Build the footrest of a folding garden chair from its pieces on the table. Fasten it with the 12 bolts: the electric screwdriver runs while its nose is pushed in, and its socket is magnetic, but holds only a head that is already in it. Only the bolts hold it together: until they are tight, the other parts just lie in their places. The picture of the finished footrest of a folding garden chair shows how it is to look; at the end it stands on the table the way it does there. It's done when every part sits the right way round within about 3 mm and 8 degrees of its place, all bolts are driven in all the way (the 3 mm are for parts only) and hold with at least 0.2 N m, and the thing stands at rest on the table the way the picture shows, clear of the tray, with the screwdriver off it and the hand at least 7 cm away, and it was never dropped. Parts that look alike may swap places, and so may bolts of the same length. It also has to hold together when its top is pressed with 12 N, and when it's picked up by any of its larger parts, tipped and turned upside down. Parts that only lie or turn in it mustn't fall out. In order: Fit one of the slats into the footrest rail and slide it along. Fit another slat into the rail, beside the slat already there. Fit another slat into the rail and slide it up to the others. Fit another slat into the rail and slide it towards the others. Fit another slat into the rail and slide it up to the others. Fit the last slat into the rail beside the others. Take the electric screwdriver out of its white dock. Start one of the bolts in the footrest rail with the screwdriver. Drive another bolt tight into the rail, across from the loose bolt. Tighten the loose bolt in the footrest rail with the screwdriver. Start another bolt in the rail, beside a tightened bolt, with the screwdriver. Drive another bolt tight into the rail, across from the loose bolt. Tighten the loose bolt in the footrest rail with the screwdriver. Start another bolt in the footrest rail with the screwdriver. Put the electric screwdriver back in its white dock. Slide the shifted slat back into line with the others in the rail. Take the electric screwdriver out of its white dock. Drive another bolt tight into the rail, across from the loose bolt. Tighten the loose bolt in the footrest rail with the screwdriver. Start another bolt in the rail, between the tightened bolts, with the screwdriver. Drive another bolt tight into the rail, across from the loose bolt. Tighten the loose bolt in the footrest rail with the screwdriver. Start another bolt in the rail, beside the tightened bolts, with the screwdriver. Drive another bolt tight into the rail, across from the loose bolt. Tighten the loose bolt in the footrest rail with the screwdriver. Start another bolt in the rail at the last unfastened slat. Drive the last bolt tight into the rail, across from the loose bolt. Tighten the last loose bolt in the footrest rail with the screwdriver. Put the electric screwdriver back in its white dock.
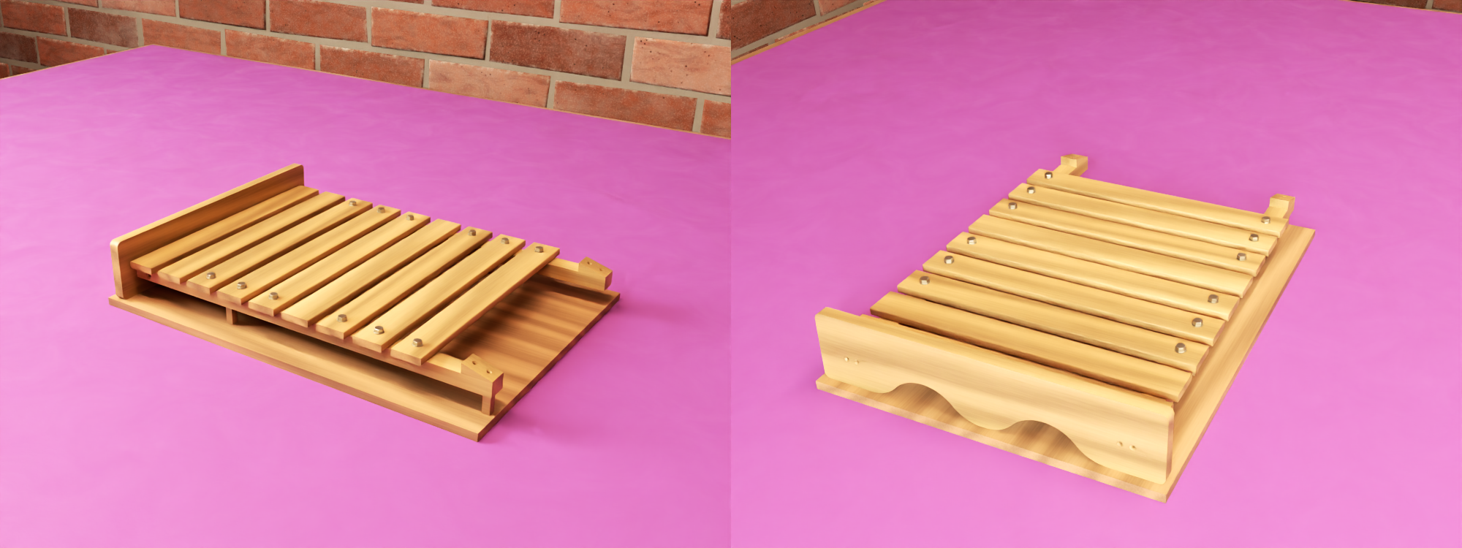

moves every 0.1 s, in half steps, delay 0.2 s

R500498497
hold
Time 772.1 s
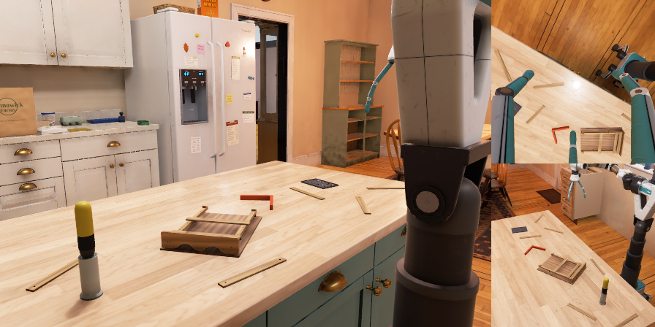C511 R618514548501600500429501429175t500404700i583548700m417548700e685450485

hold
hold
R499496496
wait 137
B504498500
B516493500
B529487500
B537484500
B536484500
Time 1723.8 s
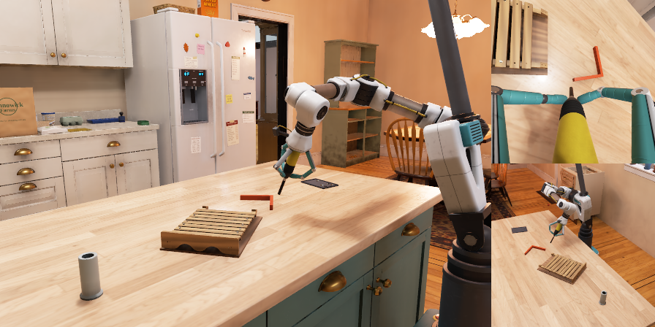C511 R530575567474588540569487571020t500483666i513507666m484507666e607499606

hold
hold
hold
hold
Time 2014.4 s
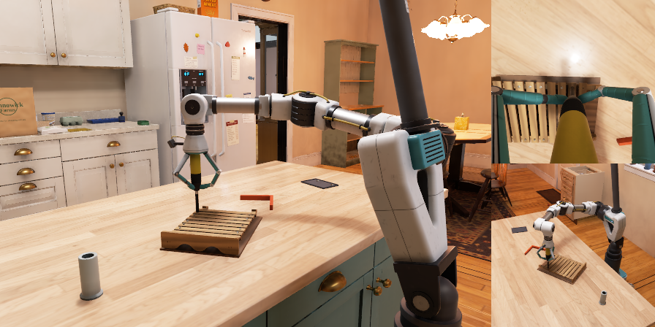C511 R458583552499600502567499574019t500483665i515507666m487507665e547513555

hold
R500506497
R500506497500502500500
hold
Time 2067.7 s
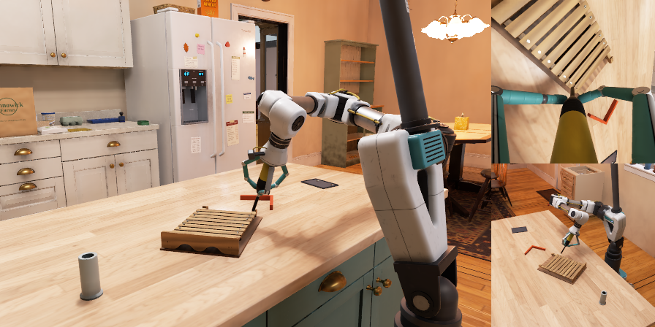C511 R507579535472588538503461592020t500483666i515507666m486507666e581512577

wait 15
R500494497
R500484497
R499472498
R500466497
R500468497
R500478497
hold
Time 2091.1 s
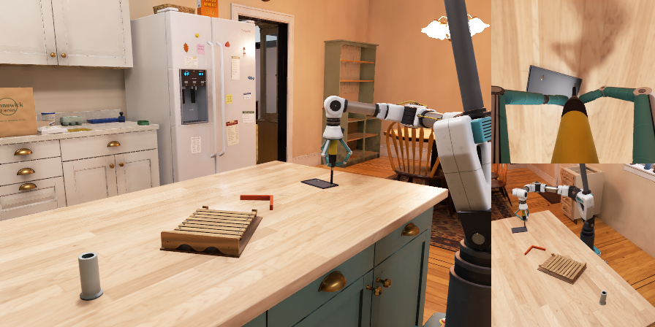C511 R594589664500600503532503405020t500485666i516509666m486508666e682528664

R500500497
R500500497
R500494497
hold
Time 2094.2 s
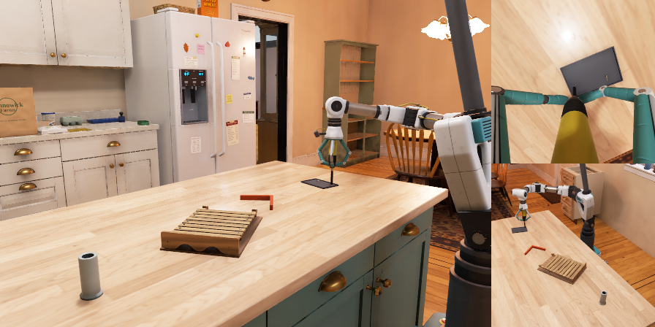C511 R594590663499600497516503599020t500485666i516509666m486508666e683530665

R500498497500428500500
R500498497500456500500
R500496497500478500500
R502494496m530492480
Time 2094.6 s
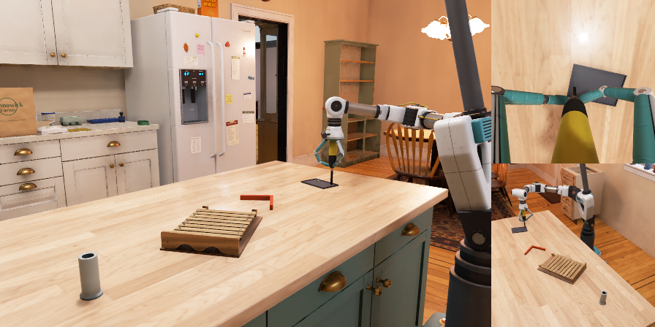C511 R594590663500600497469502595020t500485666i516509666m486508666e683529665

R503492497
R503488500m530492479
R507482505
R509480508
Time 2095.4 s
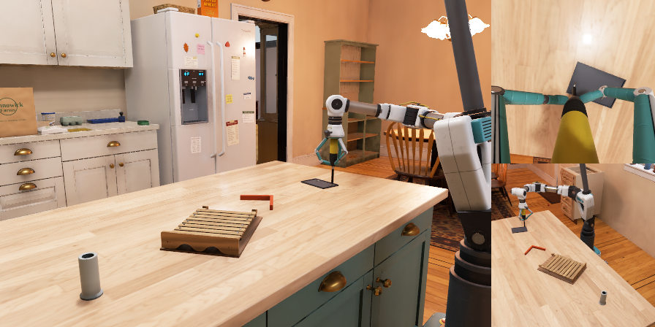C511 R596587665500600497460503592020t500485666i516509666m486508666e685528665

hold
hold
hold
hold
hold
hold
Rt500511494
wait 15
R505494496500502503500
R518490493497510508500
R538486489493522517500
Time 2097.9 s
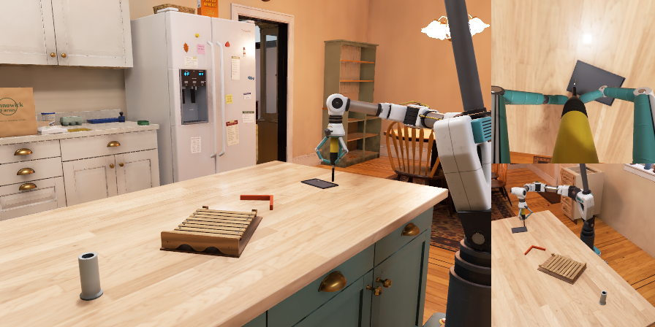C511 R596587666500600497460503592020t500485666i516509666m486508666e685528665

R564484479485536526500
R586486471478548535500
R604488461471556540500
R612494456464560541500
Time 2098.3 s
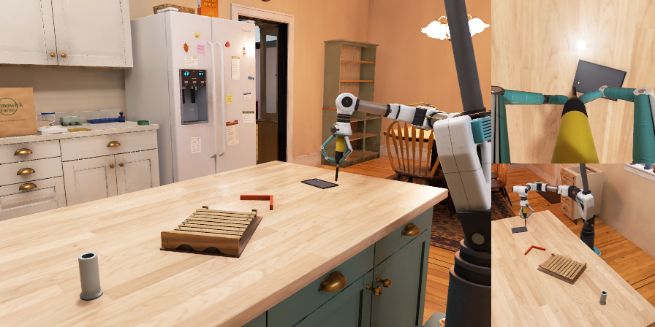C511 R604585663486599492477505597020t500485666i516509666m486508666e702531665

R607500458457558539500
R592506469452556536500
R563512488445554531500m530492480
R533516508440550528500
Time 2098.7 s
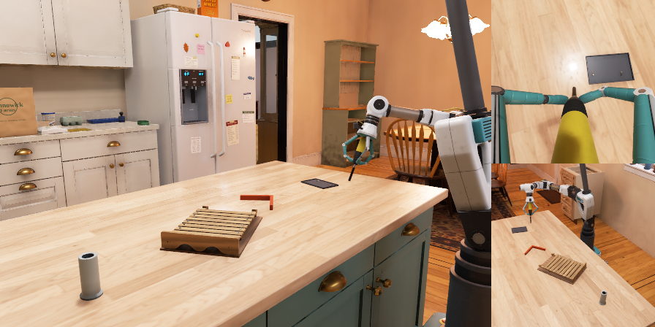C511 R620585656458589480507525597020t500485666i515509666m486508666e737536656

R500522531435546522500
R474526549432544519500
R454532563428540514500
R444536567428536509500e448542529
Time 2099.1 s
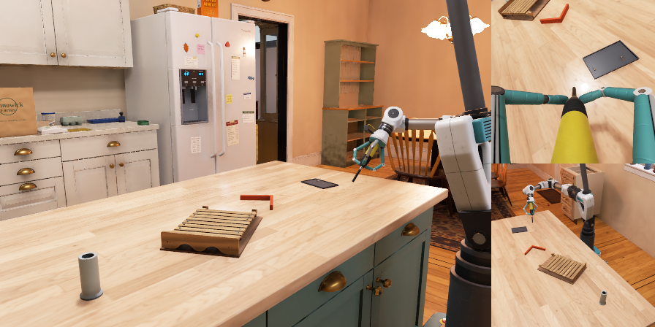C511 R622587657441574467524555580020t500485666i515509666m486508666e748537649

R446540563431530506500
R452538552439526503500
R466532537452520502500
R479520521466514500500
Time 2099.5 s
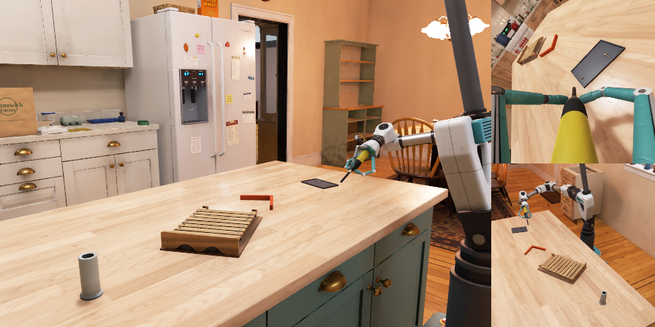C511 R611593668429551452534585540020t500485666i515510666m486508666e739545654

R489510509
hold
hold
hold
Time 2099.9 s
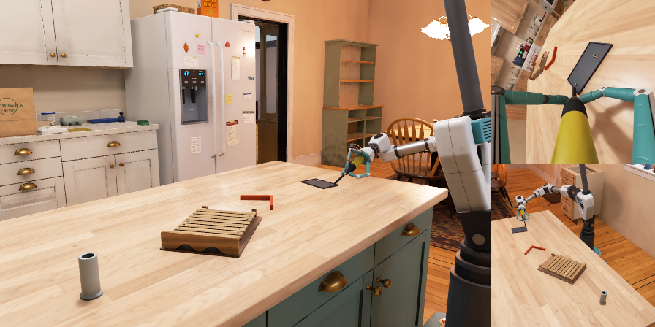C511 R608596671426543449535590524020t500485666i515510666m486508666e735549656

hold
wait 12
R500496497503498500500
R499496498510496502500
R499494498517492507500
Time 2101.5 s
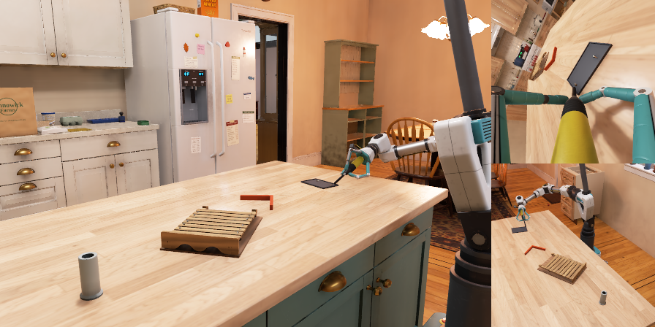C511 R608596671426543449535590525020t500485666i515510666m486508666e735549656

R497494500525486510500
R497494500532482512500
R497496500536480514500
R497494500537480516500
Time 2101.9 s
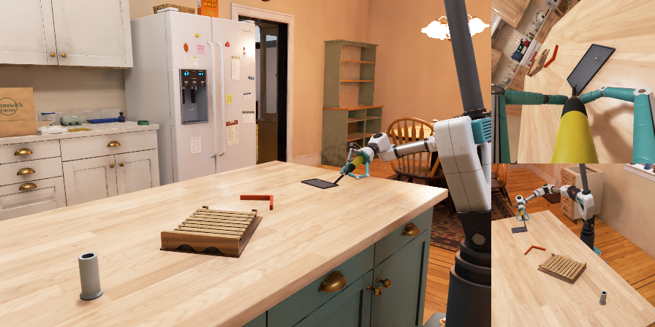C511 R608596671427545449528588538020t500485666i515510666m486508666e734549656

R497496500536480517500m529492480
R496494498534480515500
R497496500526484512500
R499494498521488509500
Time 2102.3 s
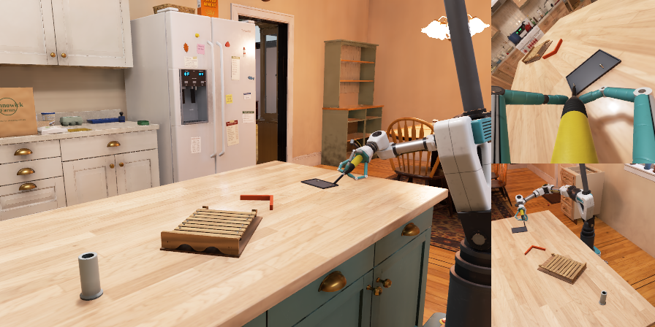C511 R607596672428548450514581557020t500485666i515510666m486508666e734549656

hold
hold
Ri469488475
hold
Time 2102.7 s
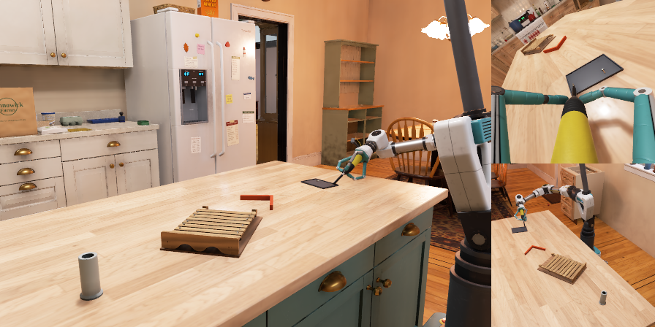C511 R607596672429549450508576565020t500485666i515510666m486508666e733549656

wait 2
R500496497
R500498497
R500500497
R500502497
R500504497
R500504497
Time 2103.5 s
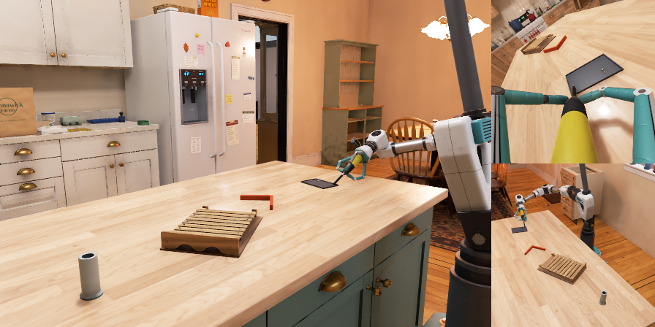C511 R607597672428549450508576565020t500485666i515510666m486508666e733549656

R500506497
R500496497t500512493
hold
R500494497
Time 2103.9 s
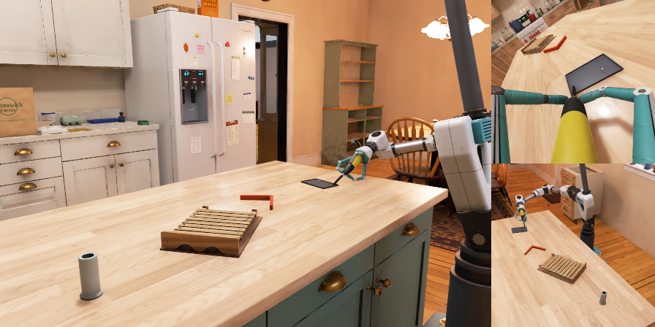C511 R607597672428549450507576564020t500484666i515509666m487508666e733550656

hold
hold
hold
hold
hold
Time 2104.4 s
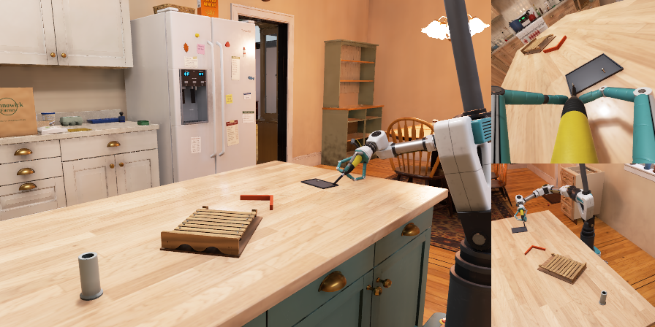C511 R607597672428549450507576564020t500485666i515509666m486508666e733550656

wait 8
R497496497
R495498494
R491498492
R488498489
R485498489
R485498489
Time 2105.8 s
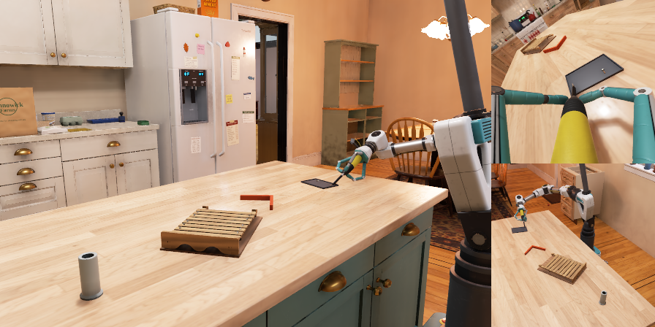C511 R606597672428549450507576564020t500485666i515509666m486508666e733550657

R485498489
R485498486
R485496486
R484496487
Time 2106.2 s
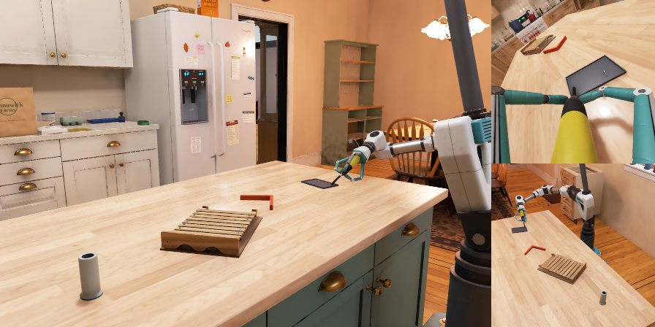C511 R604597670428549450507576564020t500485666i515509666m486508666e731551657

R485496489
R485498489
R487498488
R487498488
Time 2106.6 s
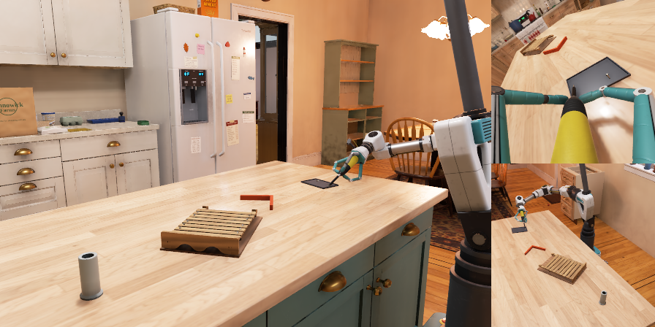C511 R602597669428549450507576564020t500485666i515509666m486508666e730551657

R487498488
R487498488
R487498488m528492480
R485496486
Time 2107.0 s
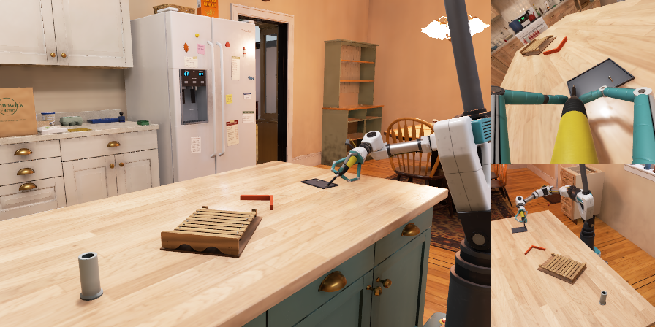C511 R599597667428549450507576564020t500485666i515509666m486508666e729552658

R485496486
R485496486
R487496488
R490496488
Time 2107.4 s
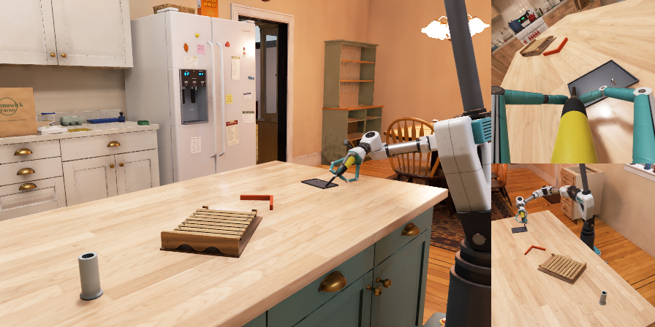C511 R597597665428549450507576564020t500485666i515509666m486508666e728552658

R492498491
R493498492
R495498494
hold
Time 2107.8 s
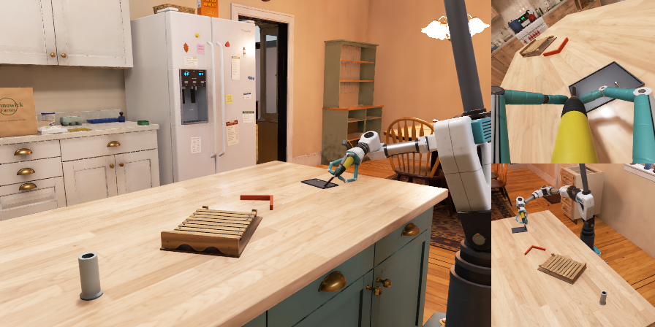C511 R595597664428549450507576564020t500485666i515509666m486508666e727552658

R497498497i469488475
R499498498499502496500
R503498500491508492500
R504496502487512488500
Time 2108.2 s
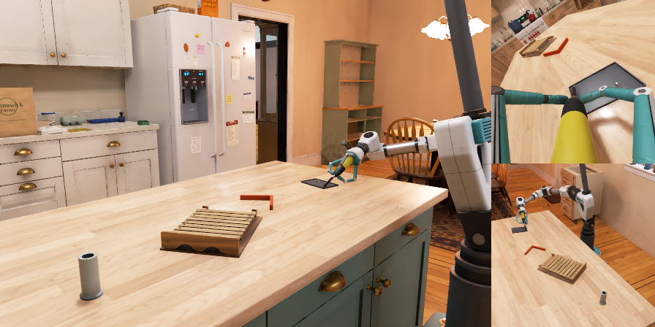C511 R594597664428549450507576564020t500485666i515509666m486508666e727553658

hold
hold
R499498496
R495498494500500497500
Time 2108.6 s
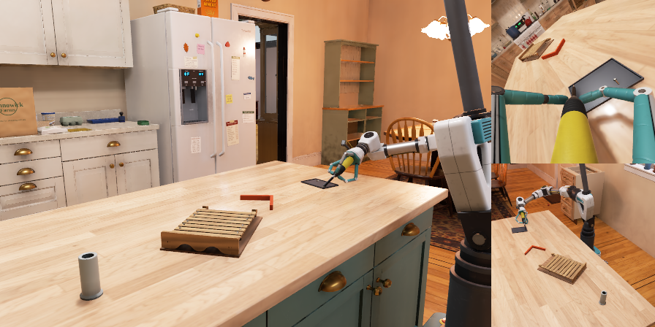C511 R595597664428549451514580558020t500485666i515509666m486508666e727552658

hold
R495496494
hold
R496494495
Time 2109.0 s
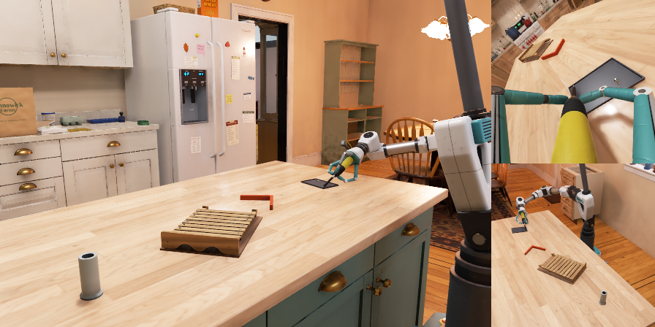C511 R594597664428549450515580558020t500485666i515509666m486508666e727552658

R496492495
R498490494
hold
R502490496
R504490499i470487476
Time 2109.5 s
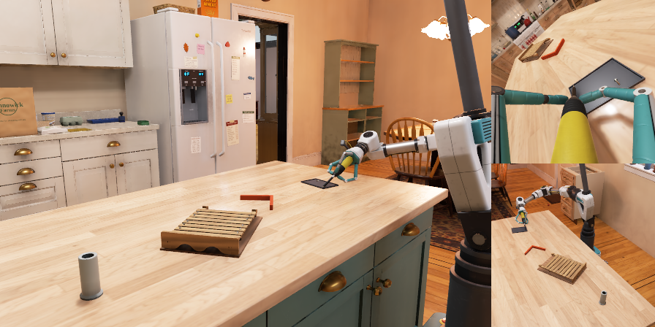C511 R594597664429550451515580558020t500485666i515510666m486509666e727552659

R507488499
R510488499
R512488495i470487475
R512486492
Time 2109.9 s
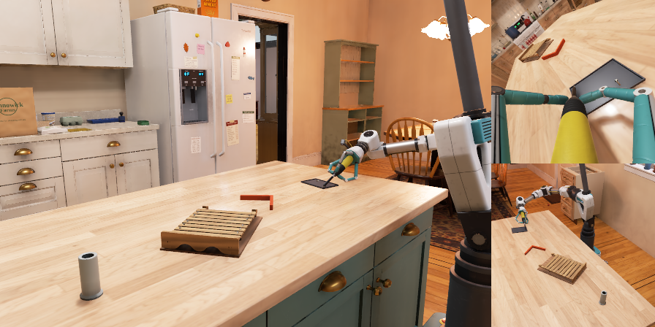C511 R595596664429550451515580558020t500485666i515510666m486509666e727552658

R511488488
hold
hold
hold
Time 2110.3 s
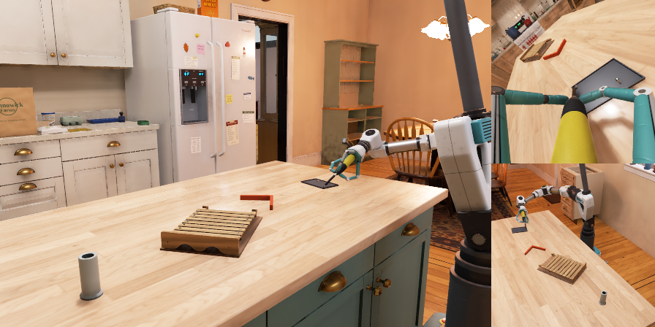C511 R596594663428549451515580558020t500485666i515510666m486509666e729551658

hold
hold
hold
hold
hold
Ri470487476
hold
hold
Ri470487475
hold
hold
Ri470487476
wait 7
R502496499496504498500
R502496499489510494500
R503498500480516489500t500512493
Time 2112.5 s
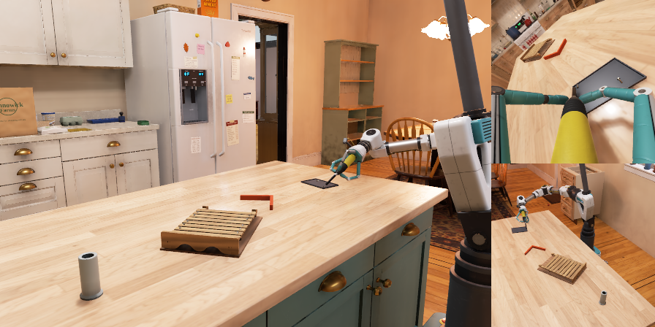C511 R597594663428549451515580558020t500485666i515510666m486509666e729551658

R503500500473522484500e504496499
R504502502469524482500
R504502502466526482500
R504504502466526482500
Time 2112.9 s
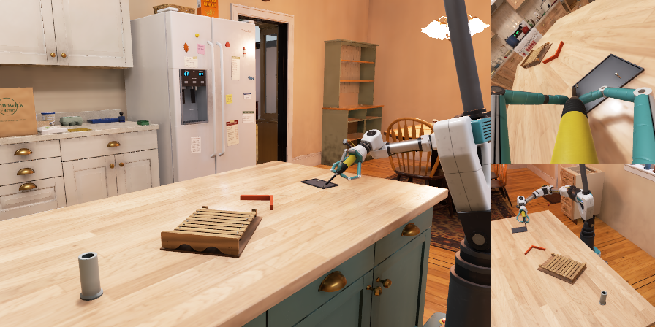C511 R597594663427548451525585546020t500485666i515510666m486509666e731550657

R504502502466528482500
R504502502466528482500
R505502503466528482500
R504502502466526482500
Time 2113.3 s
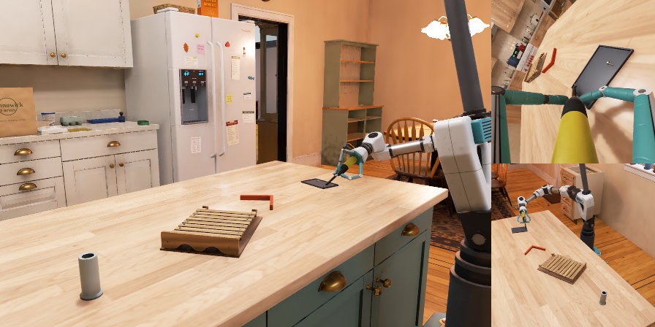C511 R597595664424545453539589523020t500485666i515510666m486509666e733550657

R504502502467524483500
R503500500474520485500
R503498500482514489500
hold
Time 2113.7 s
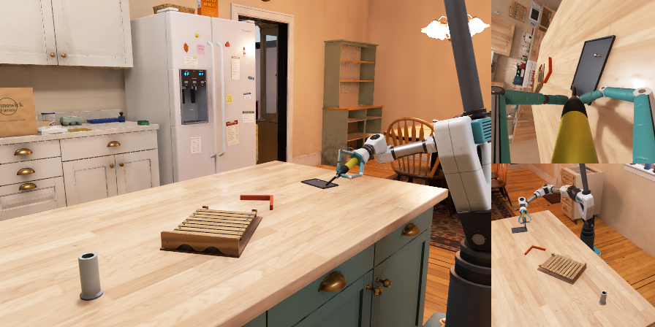C511 R598596665422544456550587498020t500485666i515510666m486509666e734550656

hold
R502496496499502498500
hold
hold
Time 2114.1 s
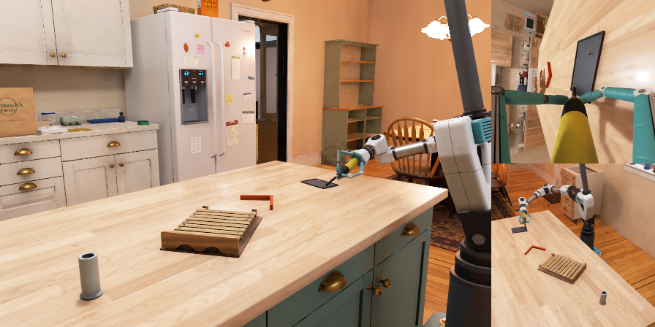C511 R598596665421544457552585490020t500485666i515510666m486509666e735549656

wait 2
R500498497
R500500497
R500504497
R502504499
